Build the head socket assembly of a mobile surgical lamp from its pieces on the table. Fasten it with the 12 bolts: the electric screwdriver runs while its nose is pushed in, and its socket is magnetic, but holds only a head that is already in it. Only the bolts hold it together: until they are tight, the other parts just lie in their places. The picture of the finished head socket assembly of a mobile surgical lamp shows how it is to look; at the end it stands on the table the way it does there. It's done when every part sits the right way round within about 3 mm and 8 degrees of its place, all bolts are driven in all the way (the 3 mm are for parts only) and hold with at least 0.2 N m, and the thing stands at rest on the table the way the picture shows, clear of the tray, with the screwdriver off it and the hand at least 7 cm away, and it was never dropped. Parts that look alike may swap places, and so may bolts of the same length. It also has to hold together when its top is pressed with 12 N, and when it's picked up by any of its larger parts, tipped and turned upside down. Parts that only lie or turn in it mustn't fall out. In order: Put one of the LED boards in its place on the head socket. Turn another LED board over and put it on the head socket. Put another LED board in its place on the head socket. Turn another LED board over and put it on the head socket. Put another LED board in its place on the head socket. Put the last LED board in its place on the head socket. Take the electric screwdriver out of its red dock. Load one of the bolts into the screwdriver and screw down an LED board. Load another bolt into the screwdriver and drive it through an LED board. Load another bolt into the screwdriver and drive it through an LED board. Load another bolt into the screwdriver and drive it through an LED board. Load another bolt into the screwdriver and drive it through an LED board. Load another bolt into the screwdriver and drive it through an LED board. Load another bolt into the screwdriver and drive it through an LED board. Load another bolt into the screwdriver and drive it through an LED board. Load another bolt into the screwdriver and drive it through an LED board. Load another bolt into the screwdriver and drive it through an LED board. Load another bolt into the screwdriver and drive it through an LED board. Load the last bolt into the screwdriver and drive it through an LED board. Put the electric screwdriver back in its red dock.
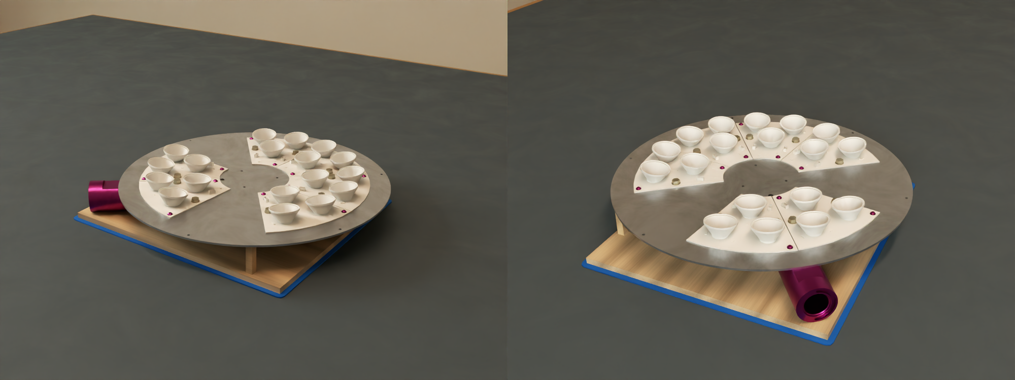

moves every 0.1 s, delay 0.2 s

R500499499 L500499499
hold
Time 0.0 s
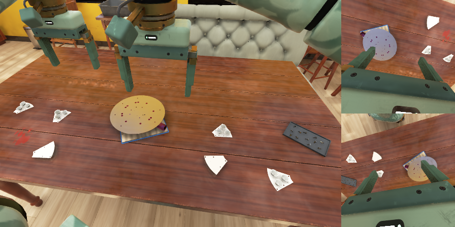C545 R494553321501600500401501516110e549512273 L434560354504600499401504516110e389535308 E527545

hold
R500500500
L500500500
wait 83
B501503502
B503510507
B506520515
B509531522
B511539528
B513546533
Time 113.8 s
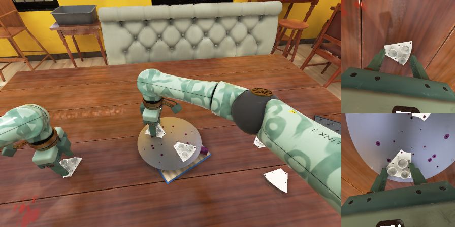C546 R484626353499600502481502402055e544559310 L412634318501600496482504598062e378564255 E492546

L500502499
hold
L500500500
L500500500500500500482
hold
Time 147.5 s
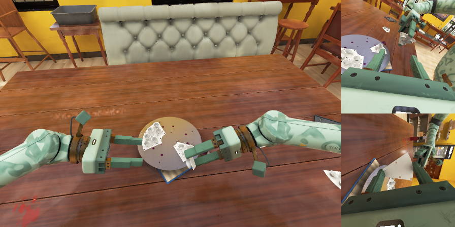C546 R510600308408536483467407486071e623559280 L483594308597520515520476405064e381578249 E492546

R461489500491504518500e470550493 L498494493490498490500
R473493500494503512500e476537492 L500497497496499495500
R485496500496501507500
R494498500
R498500500500501501500
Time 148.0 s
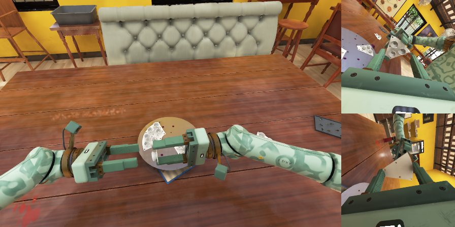C546 R489594308401503484497400502071e608584280 L482590304598502518517451414064e382586238 E492546

hold
R500500499
hold
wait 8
L501500499500500500495e503504498
L503500499
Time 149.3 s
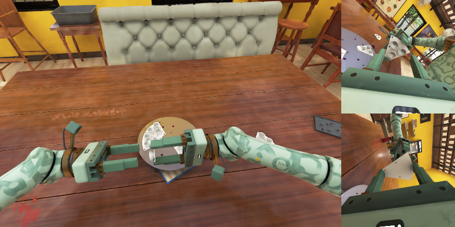C546 R488594308401501485499400503071e606586280 L482590304598502518517451414064e382586238 E492546

L506500500e506506501
L510500501500501501500
L513500501e508506507
L513499501
L512499501500500501500
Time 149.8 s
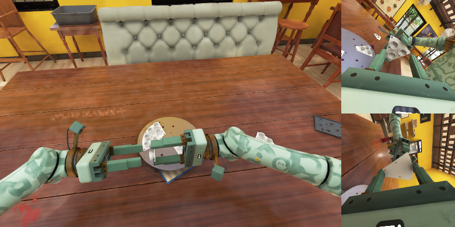C546 R488594308401501485499400503071e606586280 L485591304598502518517451414059e385588239 E492546

L509499501
L506499501
L504500500
hold
hold
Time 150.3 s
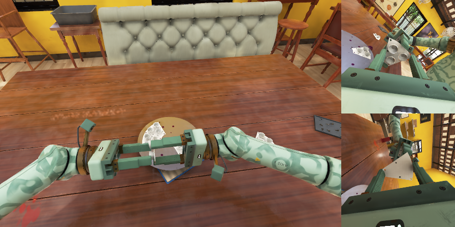C546 R488594308401501485499400503071e606586280 L490590305598503517517452414059e387590242 E492546

L500500500500500500486
hold
L500500499500500500493
hold
hold
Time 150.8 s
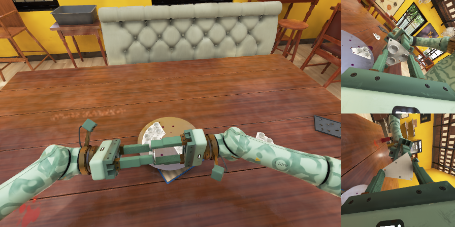C546 R488594308401501485499400502071e606586280 L491591305598503517517452414049e388590243 E492546

L500499500
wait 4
R500500499500500500514
R500500499500500500511
R500499500
hold
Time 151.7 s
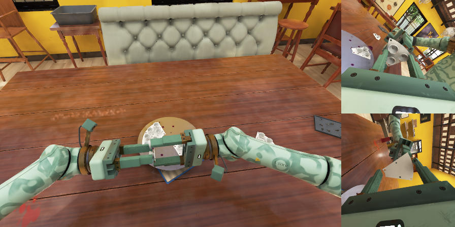C546 R488594308401501485499400502085e606586280 L491591305598503517517452414048e388590243 E492546

hold
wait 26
R503500500e501503496 L498500499
R508500501 L496501499502501501500
R516500501500500499500e508501490 L495504501507502506500
R524501502501499498500e513499486 L494507504514504512500
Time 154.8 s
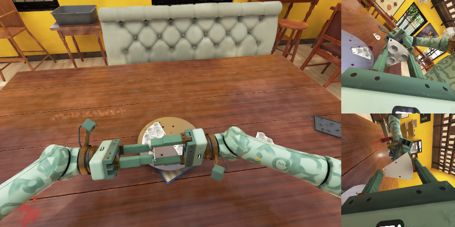C546 R489594308401501485499400503082e606587279 L490591305598503517517452414048e387590242 E492546

R534503502502499495500e519495482 L497512507522506519500
R542505502502500492505e525487481 L499517509530508525500
R547507500503500488500 L501519511534512529500
R551508500504499485500 L502519513535516531500
R553510500504499483497 L502520514534520531500
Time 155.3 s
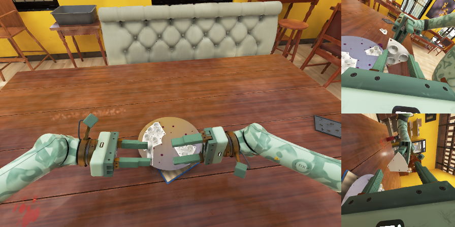C546 R504595309402509485491400501084e615584271 L489597308596525513517487402048e386584249 E492546

R554511499504499483500 L501520513532523531500
R555510498505499483500 L500519513530527531500
R556510499504499482500 L499519513527530530500
R556511499504499482500 L499518513523533529500
R556511500504498482500 L499517513519536529500
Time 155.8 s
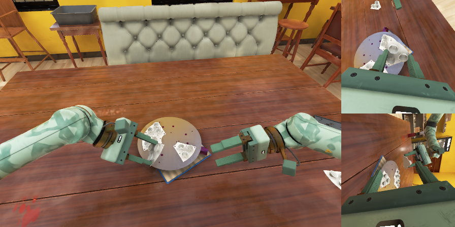C546 R532601309409539486462408492084e631563263 L489609314572568508467545417048e392576267 E492546

R557511500504498482500 L499517513515538529500
R558510500504498483500 L499516513512539528500e542486529
R558510500504498483500 L499514512509537525500
R557510499504499482500 L498511510505532522500
R557509500504499482500 L498507507503523516500
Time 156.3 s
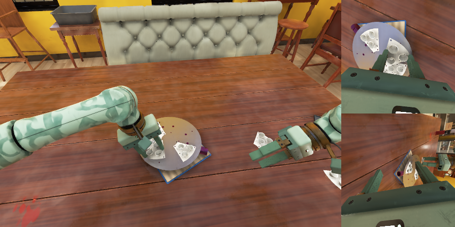C546 R563607310427567489435426485084e637544255 L487620322530595500407529478048e411567285 E492546

R557508500504498482500 L500504504502515510500
R557509500503498481500 L500503501501508505500
R558509500503498481500
R558508500503498482500
R558507499503498482500
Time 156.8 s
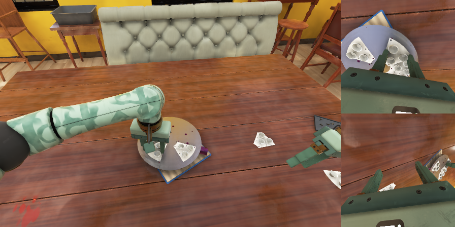C546 R594612310453588493415452478084e638531250 L485624326503600499402503518048e424563291 E492546

R557509499503498482500
R556512499503498482500e500498496
R550514500503498484500
R542515500503498486500
R529513499502499489500
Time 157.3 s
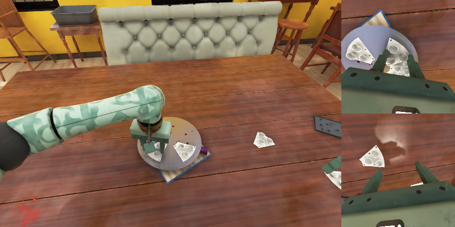C546 R625617310484599497405484473084e638526248 L486624326503600499402503518048e423563291 E492546

R517509500501499492500
R508505500501500496500
hold
hold
hold
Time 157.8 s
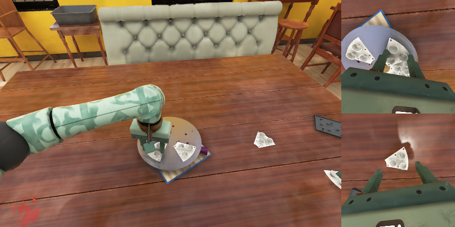C546 R639623310501600500404501471084e638528248 L486623325503600499402503518048e423563290 E492546

hold
hold
hold
hold
R500500500
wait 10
L500500499
L500502499
L500504500
L500505500
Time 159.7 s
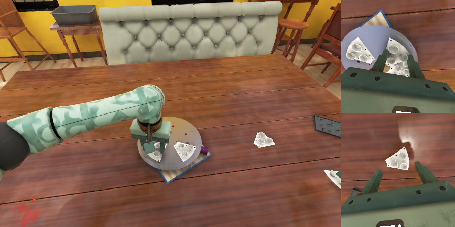C546 R639623310501600500404501471084e638528248 L486623325503600499402504518048e423563290 E492546

L500505500
L500505499501500500500
L500504499
L499503499
L500502500
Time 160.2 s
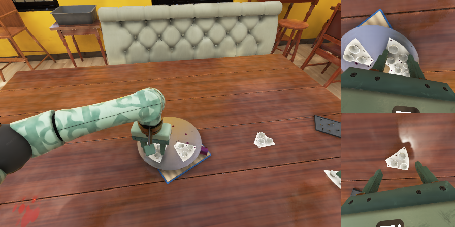C546 R639623310501600500404501471084e638528248 L486626325503600500402503518048e424565290 E492546

hold
L500502500
hold
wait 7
L500501500500500499514
L500501500500500499506
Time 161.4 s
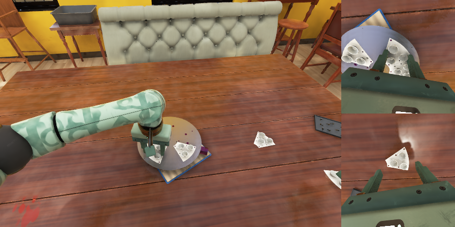C546 R639623310501600500404501471084e638528248 L486627326503600500402503518048e424565290 E492546

hold
hold
hold
L500500499
hold
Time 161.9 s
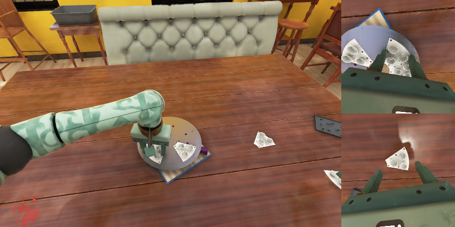C546 R639623310501600500404501471084e638528248 L486627325504600500402504518054e424565290 E492546

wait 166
R500499500500500500478
R500501499
R500504499
R500508499500501500500
R500512499
R499515498500501500500
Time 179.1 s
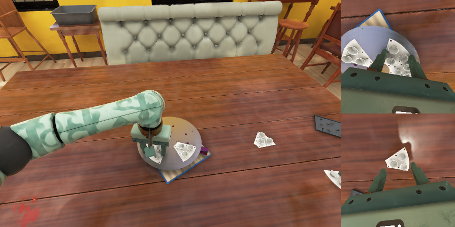C546 R639625310501600500404501472062e638529248 L486627325504600500402504518054e424565290 E492546

R499515498500502500500
R500513499
R500510499
R500507499
R500504500
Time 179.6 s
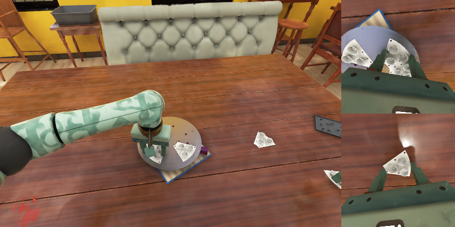C546 R639632310501600500404501474062e638533250 L486627325504600500402504518054e424565290 E492546

hold
hold
R500499500500500500483
hold
hold
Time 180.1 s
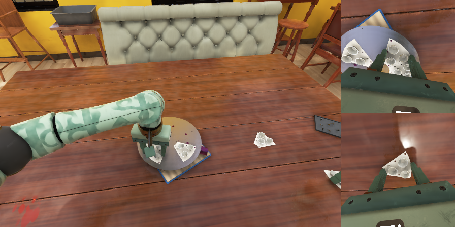C546 R639634310501600500404501474062e638534250 L486627325504600500402504518054e424565290 E492546

hold
hold
R500500499500500500495
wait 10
R500499500 L500499500
R499496500 L500496500
R498491500501498500500 L499491499
R492483502501494500500 L494483497500504500500
R485476504500488500500 L488476495500508500507
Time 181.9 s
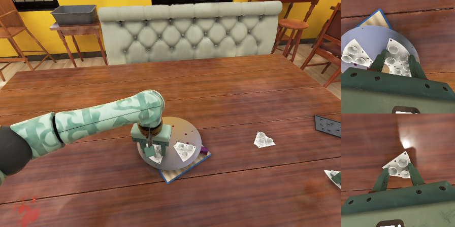C546 R639633310501600500404501474048e638534250 L486627325504600500402504518054e424565290 E492546

R475474507500480500500 L479470492500514500500
R466475509500473500500 L472467488500519500500
R458480511500469500500 L466466486500523501500
R453487512499467500500 L463466485499526501500
R451494513500466500500 L462466485499527501500
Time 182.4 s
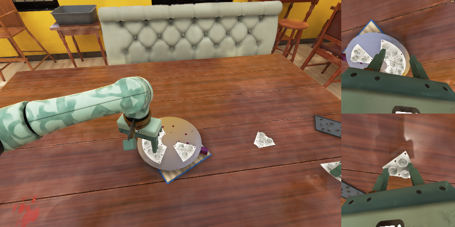C546 R628622312501600501415502447048e638529249 L477613322504600500407504537061e413558289 E492546

R448498515500466500500 L461466485499527501500e467485482
R447499514500466500500 L461466484499526501500
R448500514500466500500 L461467484499526501500
R448500514500466500500e483542529 L461468484499527501500
R447500515500466500500 L460469484499527501500
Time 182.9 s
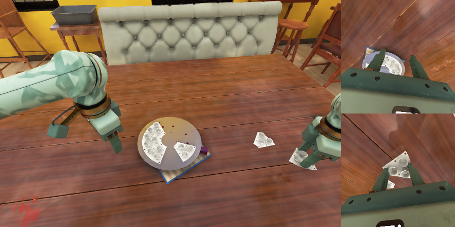C546 R597618319501600501470501404048e635552260 L455594314502600498439503580061e391547277 E492546

R447500514500466500500 L458474483499526500500
R448501513500466500500 L456481482499526500500e473498468
R448500514501466501500 L453489481499527501500
R448499515501466501500 L451494481499527501500
R448499514500466500500 L450496480499527501500
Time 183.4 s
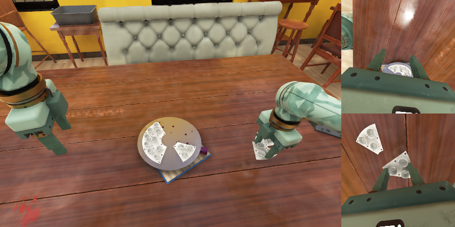C546 R572619325500600501529501404048e624567274 L435581306502600498480503598061e379543264 E492546

R448499513500466500500 L450498479500527501500
R448499513501466500500 L450499480500526501500
R448499514501466500500e453514524 L450498480499526501500
R448501514501466500500 L450498479499526500500
R450503514501467501500 L450499479500526500500
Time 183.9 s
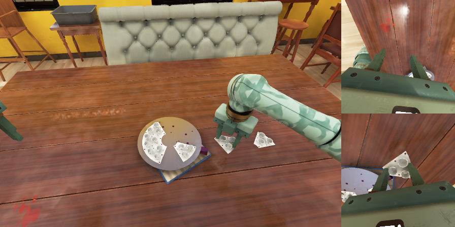C546 R544618332500600500581501441048e602576291 L409579296499600498530502595061e367545240 E492546

R456505512501470501500 L450499479500527501500
R464507510500474501500 L450499480500527501500
R475508507501482500500 L451499481500527501500
R485507504501489500500 L451499481500527501500
R494504501 L452498480500527500500
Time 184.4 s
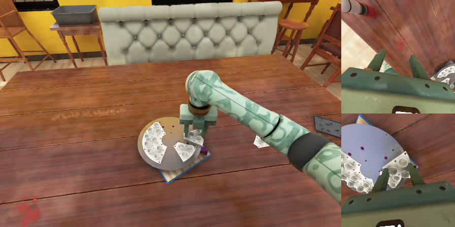C546 R520621339499600500600501497048e577582300 L382579285498600498572503569061e364538216 E492546

R499501500500499501500 L452498480500526500500
L456498481500524501500
L463498484500521501500
L474499489500515501500
L484499493500509501500
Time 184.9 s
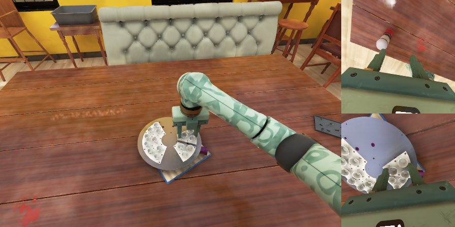C546 R516623340499600500600501507048e573583300 L357578275497600499596503528061e366531203 E492546

R501500500 L492499497
L498499499500501500500
hold
hold
hold
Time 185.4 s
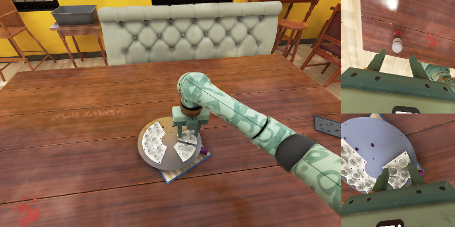C546 R517623340499600500600501507048e573583300 L349578271497600500599503513061e366530201 E492546

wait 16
R500501500
R500503500
R500505500501500500500
R500506500
R500506500e498507496
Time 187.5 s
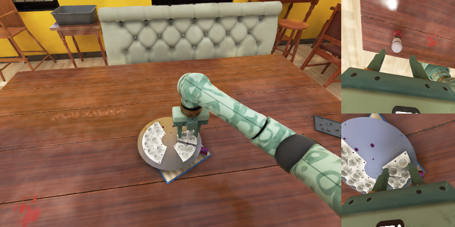C546 R517623340499600500600501507048e573583300 L349578271497600500599503513061e366530201 E492546

R500505500
R501503500
R501502500
hold
hold
